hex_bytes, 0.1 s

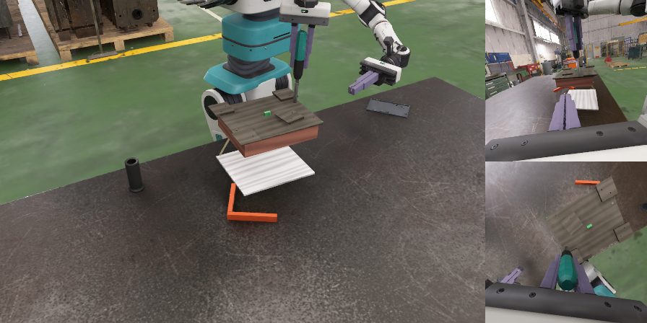R 160 492 1143, -3 100 1, -98 -3 19, 27. L 350 617 1224, -73 14 -66, -67 1 74, 2. Base. Camera 802, 0 59 81, 100 0 0

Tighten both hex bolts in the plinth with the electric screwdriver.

8037E9800800800800DE8800800800800800800FFC800800800
